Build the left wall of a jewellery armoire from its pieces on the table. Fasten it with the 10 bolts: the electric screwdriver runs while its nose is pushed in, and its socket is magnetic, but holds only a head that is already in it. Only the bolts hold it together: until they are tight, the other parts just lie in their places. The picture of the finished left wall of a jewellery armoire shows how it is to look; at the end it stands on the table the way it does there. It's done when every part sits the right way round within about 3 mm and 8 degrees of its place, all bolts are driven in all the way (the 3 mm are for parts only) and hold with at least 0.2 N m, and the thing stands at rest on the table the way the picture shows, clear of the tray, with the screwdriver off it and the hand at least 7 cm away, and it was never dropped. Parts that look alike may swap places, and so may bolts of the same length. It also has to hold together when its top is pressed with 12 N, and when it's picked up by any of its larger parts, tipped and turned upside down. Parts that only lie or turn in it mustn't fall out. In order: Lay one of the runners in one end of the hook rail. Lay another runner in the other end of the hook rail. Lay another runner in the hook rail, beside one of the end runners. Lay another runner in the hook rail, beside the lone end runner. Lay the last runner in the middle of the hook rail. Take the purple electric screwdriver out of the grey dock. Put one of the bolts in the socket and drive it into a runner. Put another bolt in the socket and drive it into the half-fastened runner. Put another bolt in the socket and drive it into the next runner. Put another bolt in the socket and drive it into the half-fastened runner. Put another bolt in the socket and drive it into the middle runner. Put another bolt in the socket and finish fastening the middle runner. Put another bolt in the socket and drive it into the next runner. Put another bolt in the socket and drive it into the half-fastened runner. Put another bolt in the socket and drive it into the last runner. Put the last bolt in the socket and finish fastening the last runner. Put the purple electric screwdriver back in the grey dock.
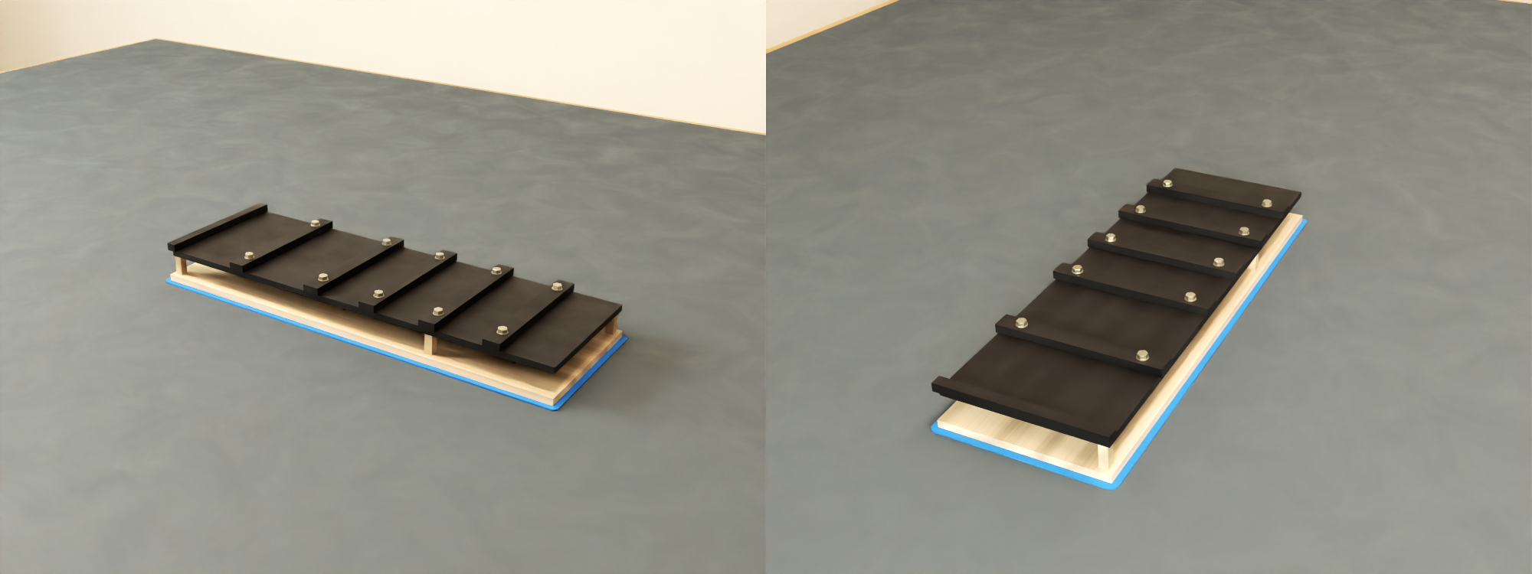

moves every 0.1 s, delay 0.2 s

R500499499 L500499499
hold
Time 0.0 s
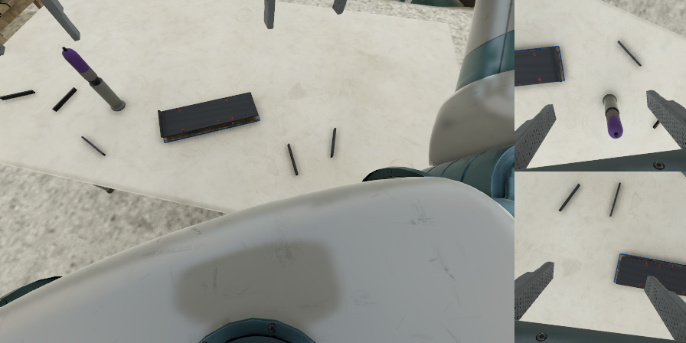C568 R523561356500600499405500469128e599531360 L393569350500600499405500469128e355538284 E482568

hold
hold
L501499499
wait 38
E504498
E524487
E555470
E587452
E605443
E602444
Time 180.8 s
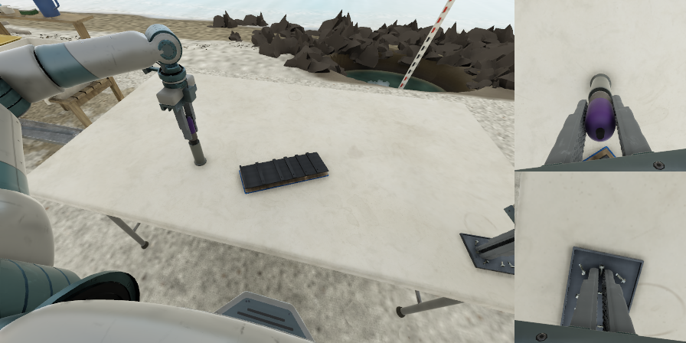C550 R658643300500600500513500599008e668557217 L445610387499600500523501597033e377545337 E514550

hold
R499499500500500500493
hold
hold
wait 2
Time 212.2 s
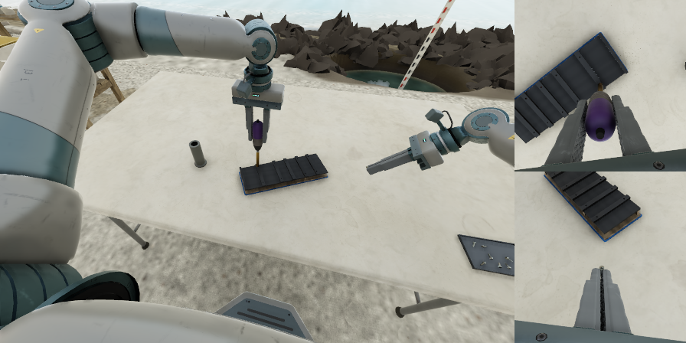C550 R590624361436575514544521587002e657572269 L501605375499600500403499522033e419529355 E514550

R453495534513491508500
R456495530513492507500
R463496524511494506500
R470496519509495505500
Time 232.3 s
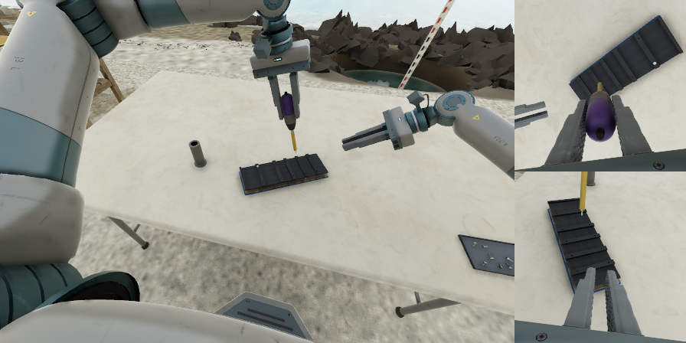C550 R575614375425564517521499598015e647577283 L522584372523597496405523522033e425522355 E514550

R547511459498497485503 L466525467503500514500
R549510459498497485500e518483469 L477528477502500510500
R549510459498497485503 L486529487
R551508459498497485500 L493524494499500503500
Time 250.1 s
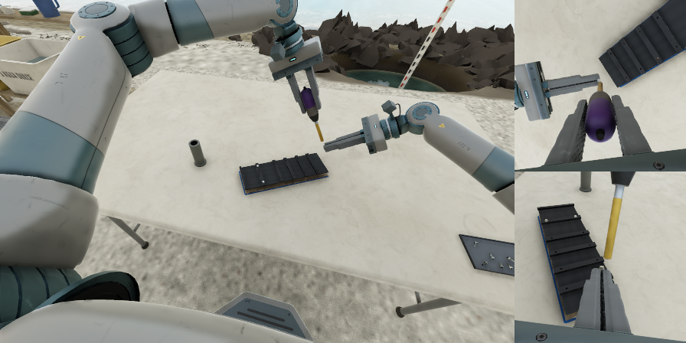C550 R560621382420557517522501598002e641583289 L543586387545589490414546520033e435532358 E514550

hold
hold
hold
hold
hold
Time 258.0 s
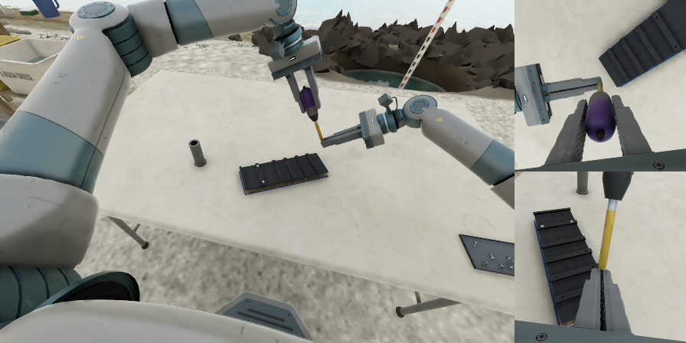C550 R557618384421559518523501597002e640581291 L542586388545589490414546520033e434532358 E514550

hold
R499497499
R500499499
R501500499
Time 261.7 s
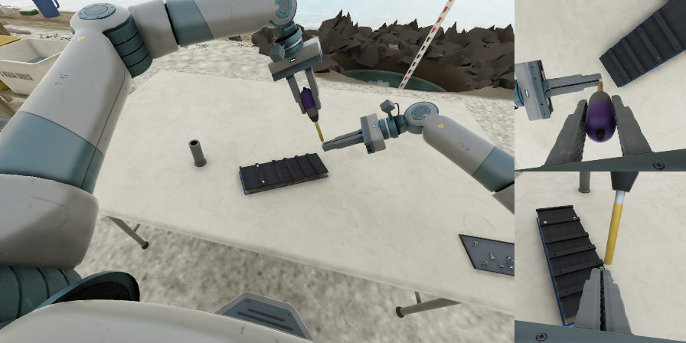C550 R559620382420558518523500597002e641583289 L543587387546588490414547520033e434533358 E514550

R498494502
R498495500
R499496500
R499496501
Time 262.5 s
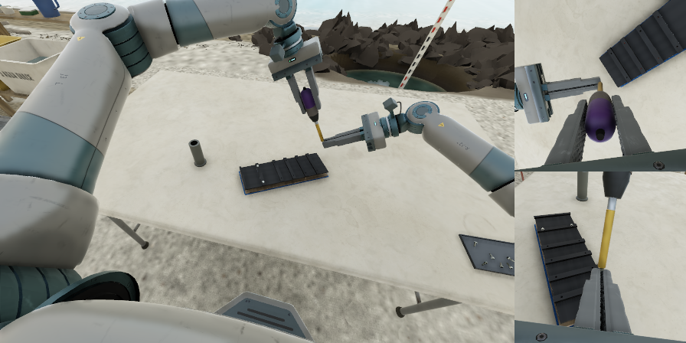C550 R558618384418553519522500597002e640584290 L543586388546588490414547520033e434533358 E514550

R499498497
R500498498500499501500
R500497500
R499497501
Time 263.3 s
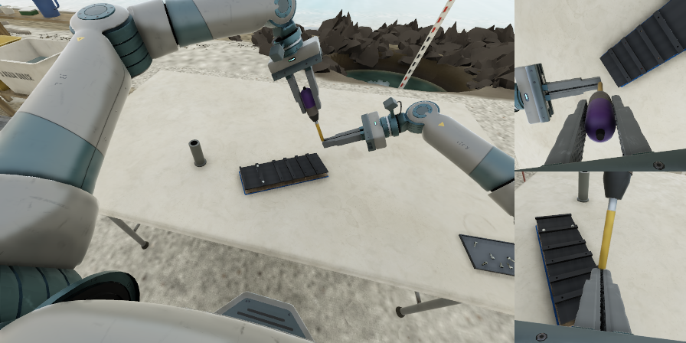C550 R558618384417553518522500598002e640584290 L542586388546588490414547520033e434533358 E514550

R496493500
R496493500
R496493500
hold
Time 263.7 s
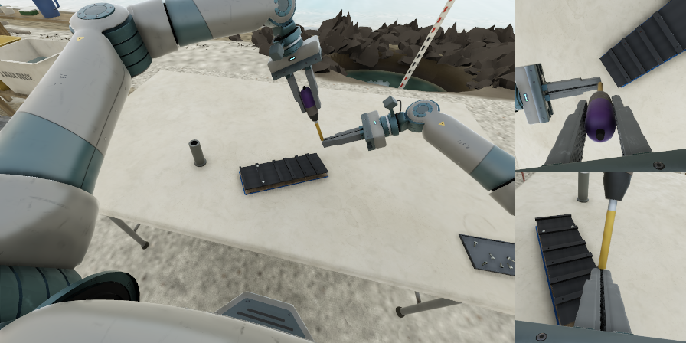C550 R558617384418553518522500598002e640584290 L542586388546588489414547520033e434533358 E514550

R497494499
hold
R498497498501500501505
R499500498
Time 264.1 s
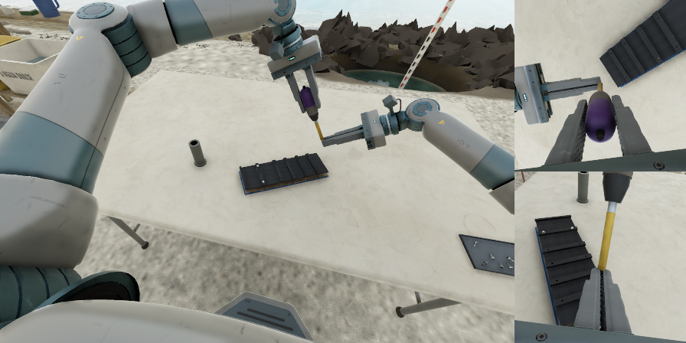C550 R557616384418554519522500598003e640584290 L542586388546588489414547520033e434532358 E514550

R500502497
R501501498
R500501498
hold
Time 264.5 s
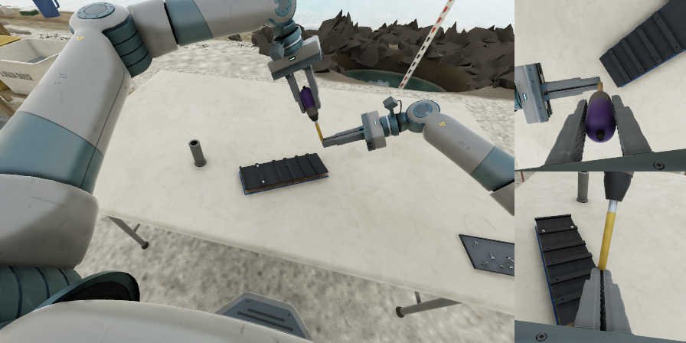C550 R558617384417553519522500597003e640584289 L542586387546588489414547520033e434532358 E514550

R499499499
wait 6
R499499499500500500515
R499499499500500500509
hold
hold
hold
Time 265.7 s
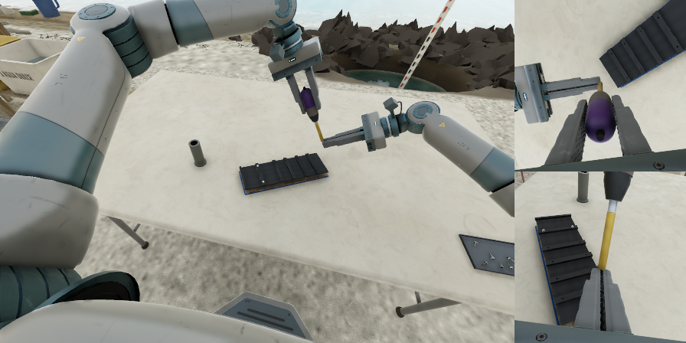C550 R558617384417553519522500597003e640585289 L542586387546588489414547520033e434533358 E514550

hold
L497495499
L494489500
R502497498 L487484500501500502500
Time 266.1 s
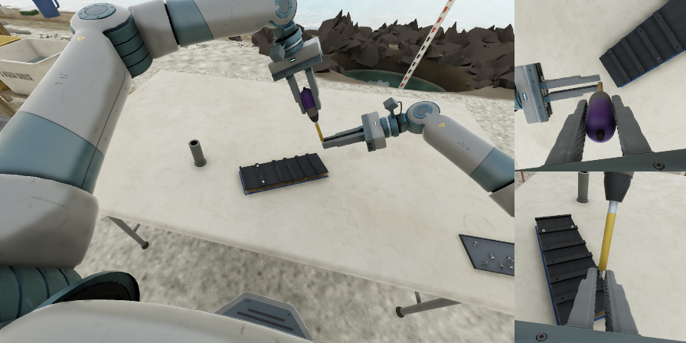C550 R558617384417553519522500597012e640585289 L543587387546588490414547520033e434533358 E514550

R507493496 L479484498502500506500
R517488493501499499500 L471491493503500512500e498479494
R529485487502498497500 L466501489505500517500
R540487479505495493503 L463509487505500521500
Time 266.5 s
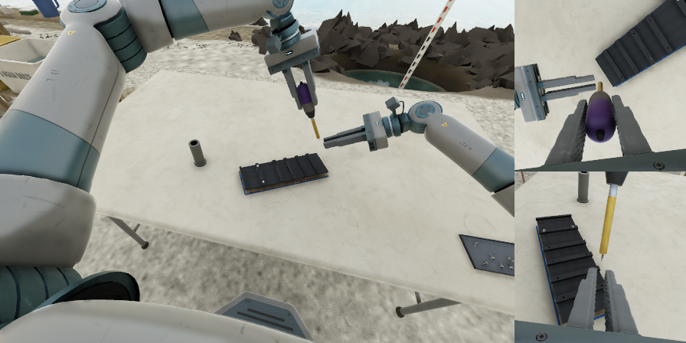C550 R560616383417553519522500597012e641584289 L538583387542590491412543520033e433530358 E514550

R547492470509492488500 L463513488506500522500
R549500464512489484504e524482471 L465518489505500521500
R547506459513486482500 L468524489505500520500
R546510457512485481503 L475528490504500516500
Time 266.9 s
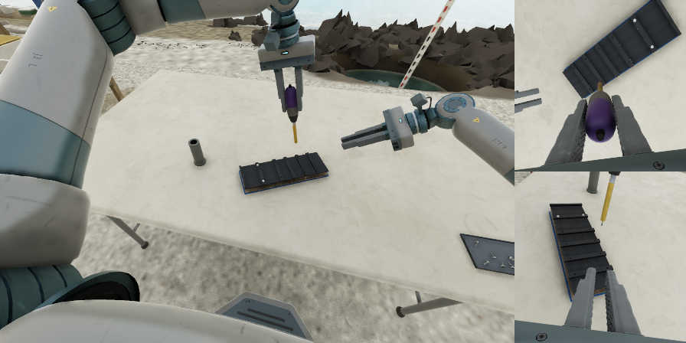C550 R573612376421559518516491598018e647580283 L525585384519598497404519522033e432521355 E514550

R546512457512484481500 L483530492503500510500e509504502
R547511457511483481500 L490526495501500505500
R547510457511482482500 L495519497
R548509458510481482505 L498511499
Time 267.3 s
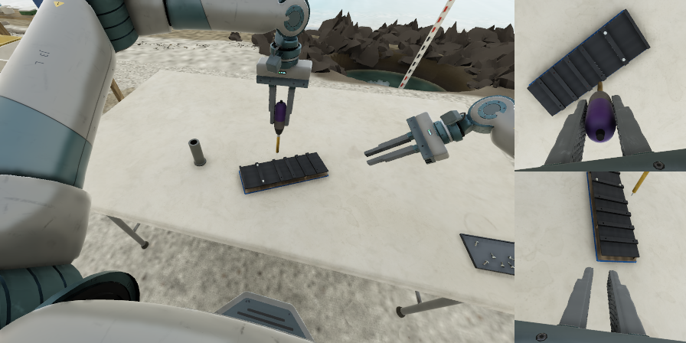C550 R588615363431571516498476597021e655574270 L518594381502600501403502523033e435519355 E514550

R548510459509481482500
R548510459508480482503e511486471
R547510459507480482500
R547509459506479482503
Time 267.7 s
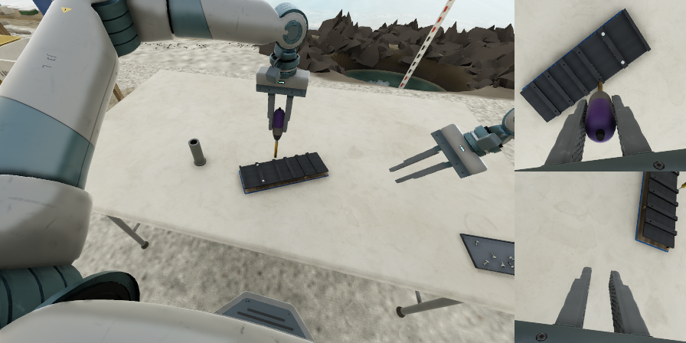C550 R607619347447584512467466588029e661570257 L517599381500600501403500523033e435521356 E514550

R547509460505479482500
R548508460504479482503
R548508458503479483500
R548507456503478483503
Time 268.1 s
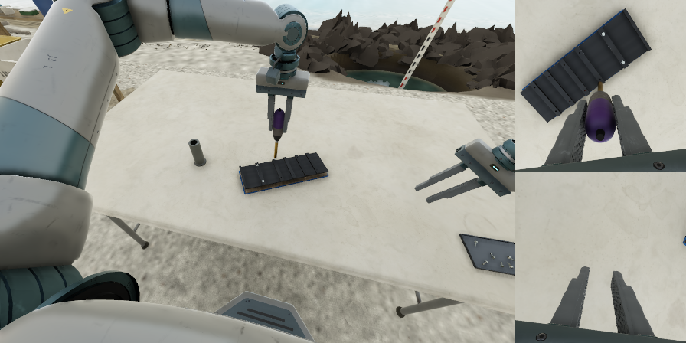C550 R624624334463593508440469574035e665566246 L517600381500600501403500523033e435522356 E514550

R548507455502477483500
R547506456501477484503
R547505458499478484500
R544507461498480485500
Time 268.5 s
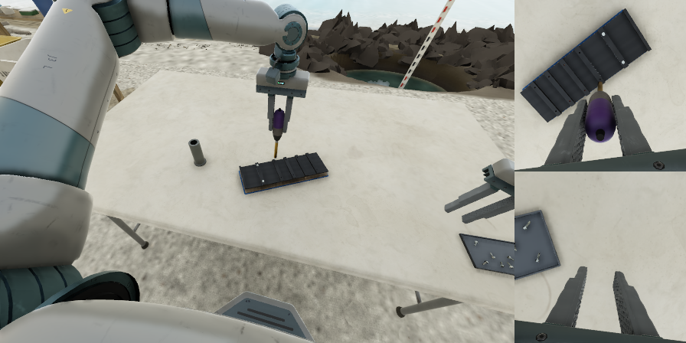C550 R641627319481598504417481553041e667562233 L517600381500600501403500523033e435522356 E514550

R540511466498483488500
R534517471498487491500
R526521477499492494500
R517521483499496497504
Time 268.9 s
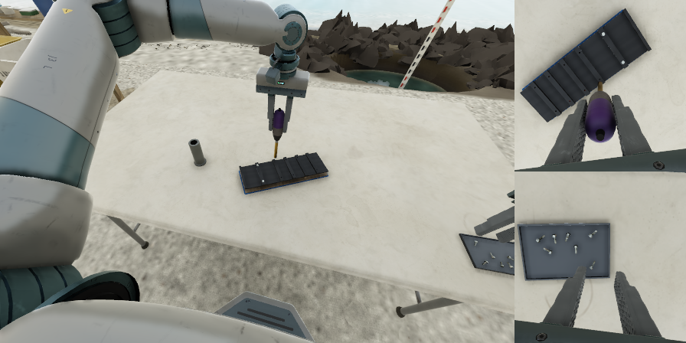C550 R657630306496600500405496532041e668559222 L517600381501600501403500523033e435522356 E514550

R510516489
R505510494
R501504497501500499497
hold
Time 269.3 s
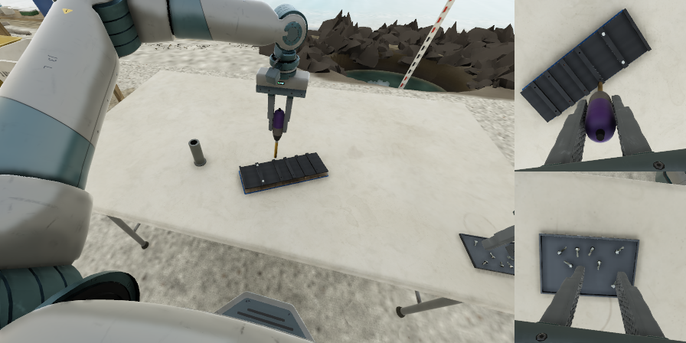C550 R663637301499600499404499527045e667558217 L517600381500600501403500523033e435522356 E514550

hold
hold
hold
hold
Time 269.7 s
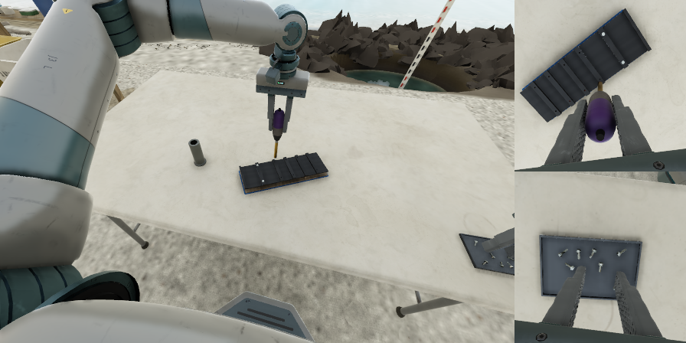C550 R663638300500600500404500527042e667558216 L517600381500600501403500523033e435522356 E514550

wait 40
R500499500500500500467 L498499498
R500501501499499500500 L498500496
R500503502 L498501495
R500505501 L498502496
R500506500500499500500 L498502497
R500506499 L498502498
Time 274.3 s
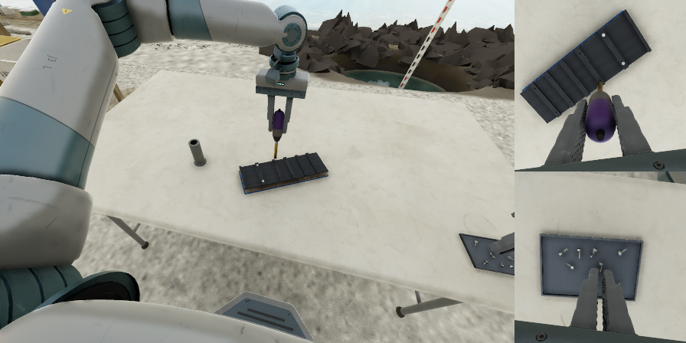C550 R664639301500600499404500526007e667558217 L517600380501600501403500523033e435522356 E514550

R500506500 L498502499
R500505500 L498502499
R499504500 L498502500
R499503499 L498502500
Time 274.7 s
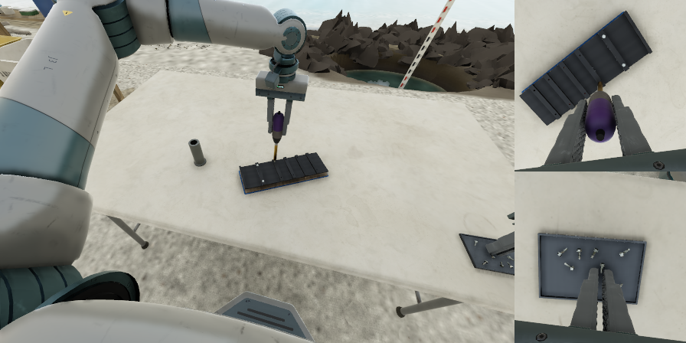C550 R664641301499600499403500526007e667559217 L517602380501600501403500523033e435523357 E514550

R498502499 L498503500
hold
R499500500500500500493 L499501499501499501500
R499499500 L500500499
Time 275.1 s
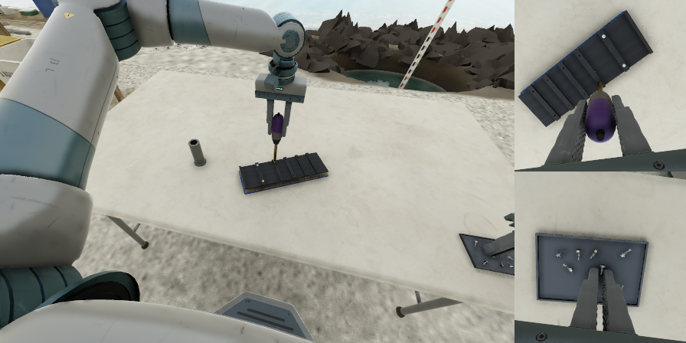C550 R664643301499600499403500526007e667559218 L517603380501600501403501523033e434524357 E514550

L501500499
L500500501
hold
L499500502
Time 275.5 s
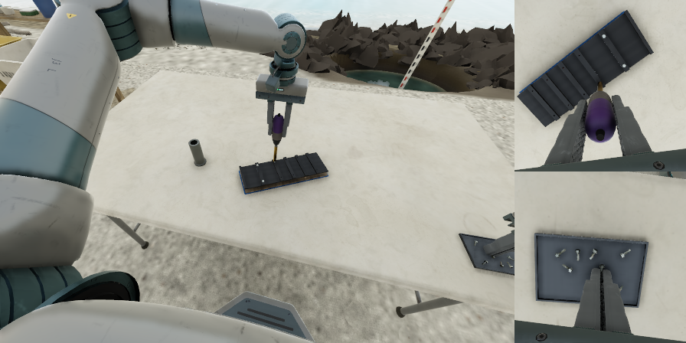C550 R664643301499600499403500526002e667560218 L517603380500600501402500522033e435523357 E514550

L498500501
L497500501
L497500500
L497500499
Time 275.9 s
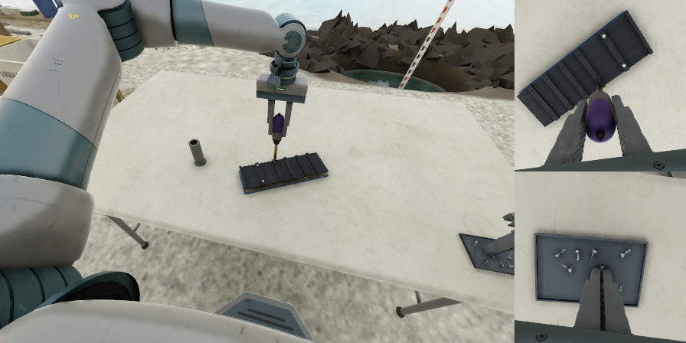C550 R664643301499600499403500526002e667560218 L517603380500600501402500522033e436524357 E514550

L497500498
L498500497
hold
L499501499
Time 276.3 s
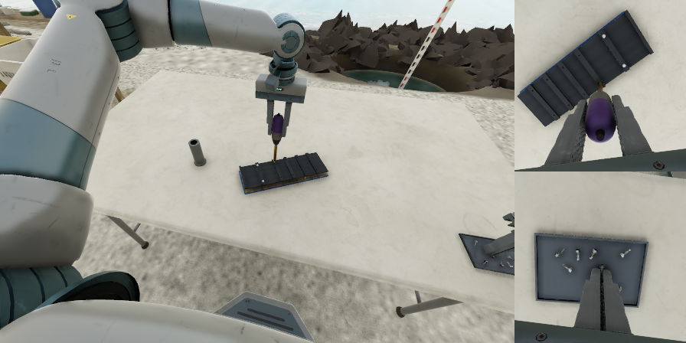C550 R664643301499600499403500526002e667560218 L517603380500600501402500522033e434524357 E514550

L499501500
L499501501
hold
hold
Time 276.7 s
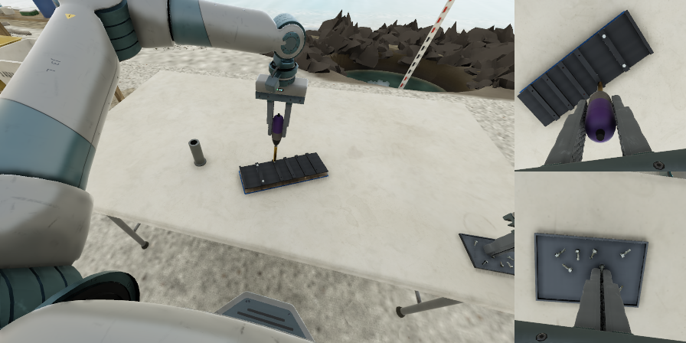C550 R664643301499600499403500526002e667560218 L517603380500600502402500522033e435524357 E514550

hold
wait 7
R499494499 L499500499
R499487499 L500500498
R496474501501502501500 L500501498
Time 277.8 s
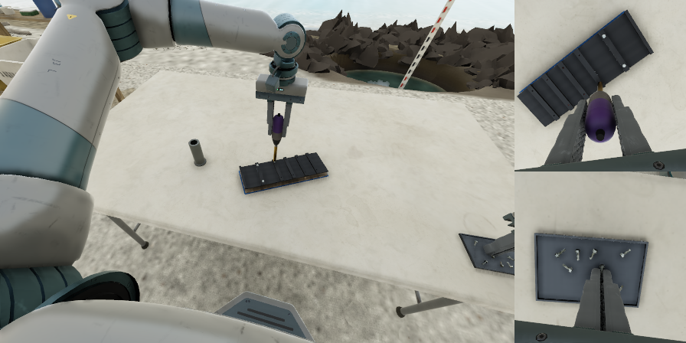C550 R664643301499600499403500526002e667560218 L517604380500600501402500522033e435524357 E514550

R491462506501504502500 L500503498
R479461517501509505500 L500505498
R467468529501514509500e501503527 L499506498
R455480536500518512500 L499506499
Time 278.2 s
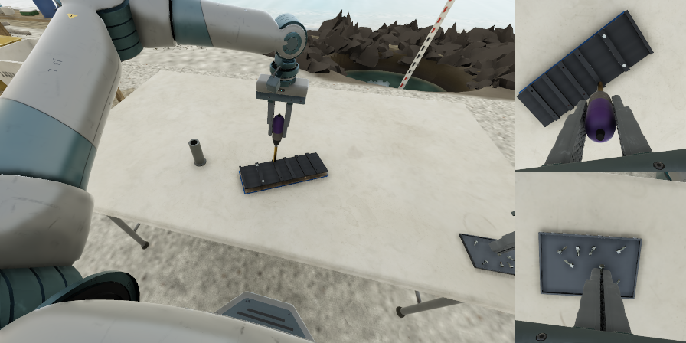C550 R663636302498600500404499528002e667558217 L517604380500600502402499522033e435524357 E514550

R449486538500520514500
R446492538500521514500
R445494539500522514500e498511535
R445495539499521514500 Le502504500
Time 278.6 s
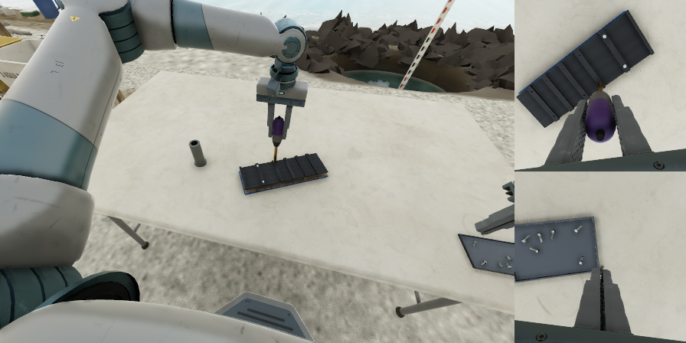C550 R650628313487599501412487545002e667561227 L517605380500600502402499522033e435525357 E514550

R446495539498521515500
R447493539497521516500
R448494539496521516500 L499504500
R448495540495520515500
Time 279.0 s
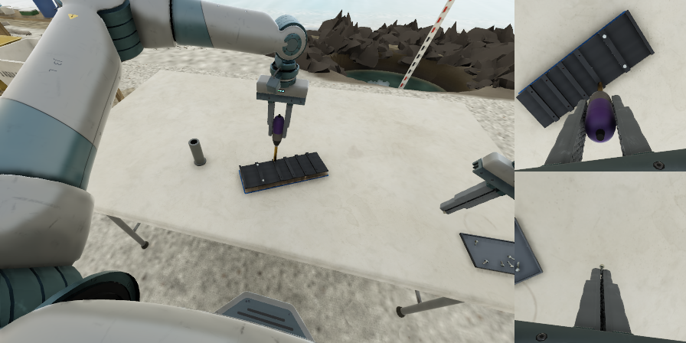C550 R633625325473596505427477564002e666563239 L517604380500600502402499522033e435524357 E514550

R447498539495520515500
R447499540494519515500
R447498540493519516500 L499504499
R448496540492519516500
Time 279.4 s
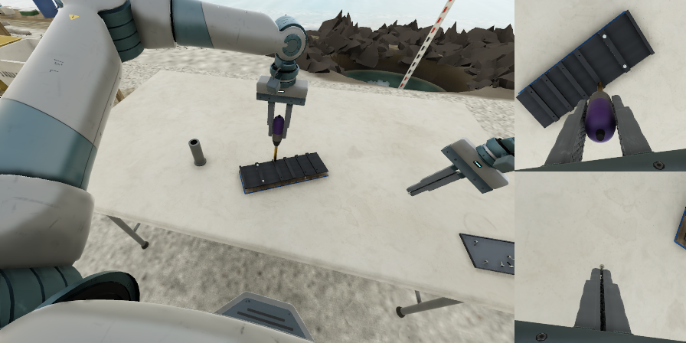C550 R613624340456589509453469583002e663568252 L517604380500600501402499522033e435524357 E514550

R448495539492518516500
R448495538491518516500 L499501499
R448495538491517517500 L498498498
R449495539490517517500e479515536 L498497498
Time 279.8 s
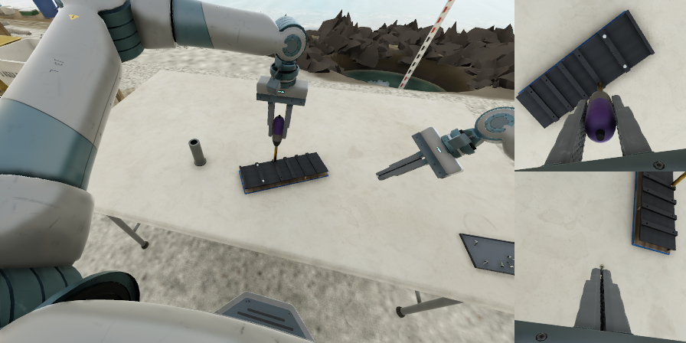C550 R595624354442581512479472594002e658574264 L517605379500600502402499522033e436524357 E514550

R449495540489516517500
R453494538489514515500
R457493535490513514500
R464494529492511512500
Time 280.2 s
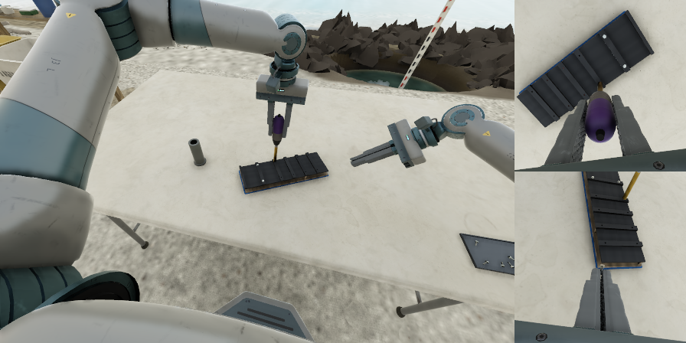C550 R579622366431571514501481598002e651579276 L517604379500600502402500522033e435523357 E514550

R469496523493509510500
R478497517495506507500
R484497512496504505500
R492497507
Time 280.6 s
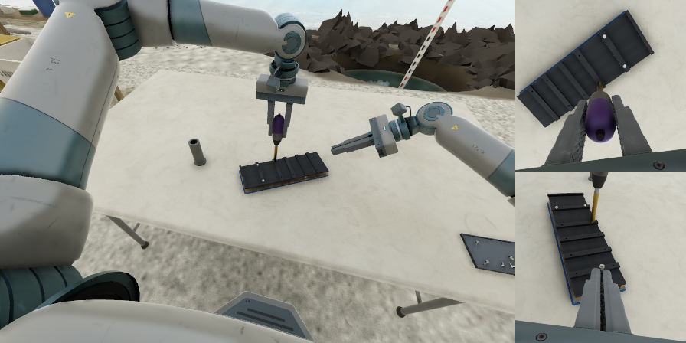C550 R564620378422560517519496598002e644583286 L517603379500600502402500522033e435523356 E514550

hold
hold
hold
R499499499
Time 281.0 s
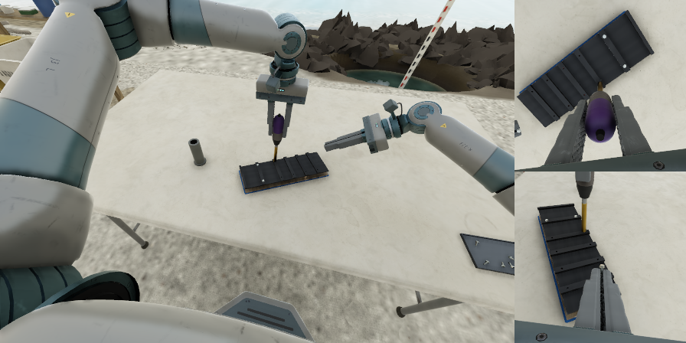C550 R560620382420557518522501597002e641584289 L517603379500600502402500522033e435523356 E514550

hold
hold
hold
hold
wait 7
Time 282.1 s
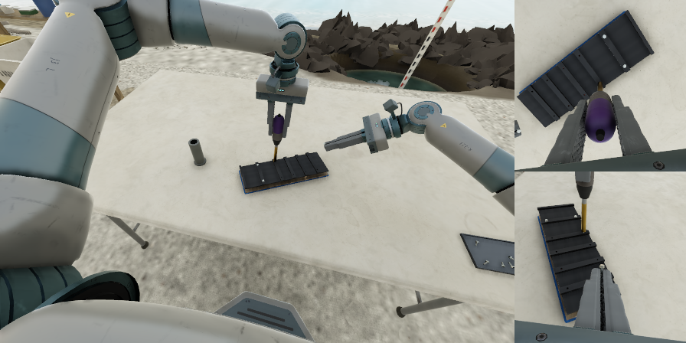C550 R560620382420557518522501597002e641584289 L517603379500600502402500522033e435523356 E514550

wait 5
L499501499
L499503499
L500505500
L500505500
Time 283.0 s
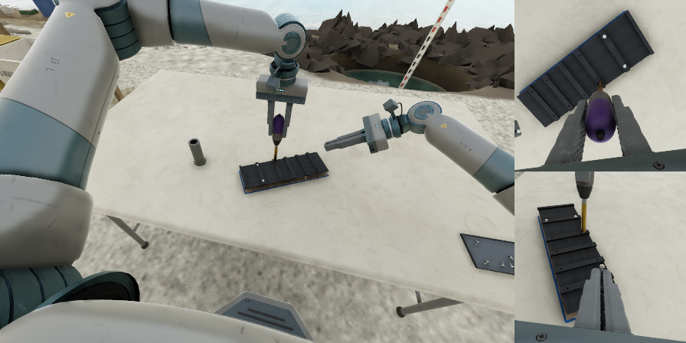C550 R560620382420557518522501597002e641584289 L517603379500600502402500522033e435523356 E514550

L500505501
hold
L500504500
L500504499
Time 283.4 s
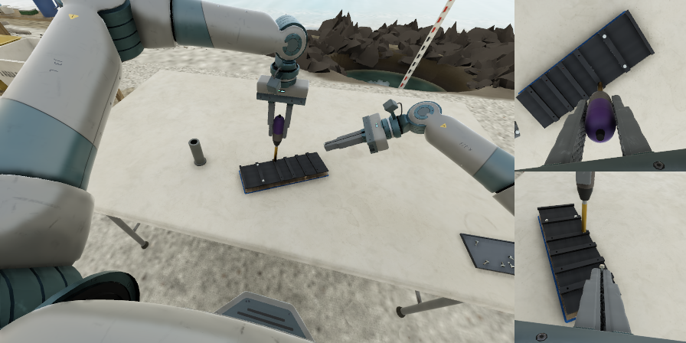C550 R560620382420557518522500597002e641584289 L517604379500600501402499522033e436524357 E514550

hold
L499504499
hold
R499499500
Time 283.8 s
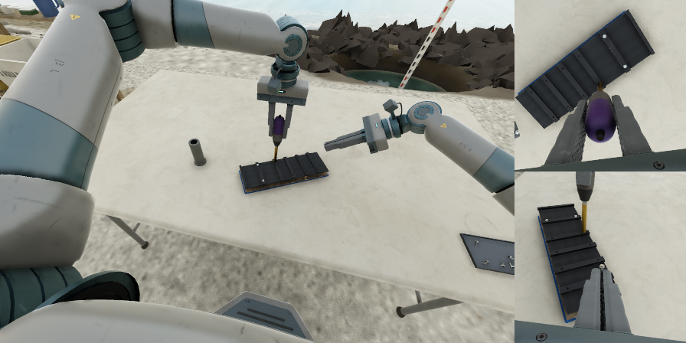C550 R560620382420557518522501597002e641584289 L517605379499600502402499522033e436524357 E514550

hold
hold
hold
L500503500
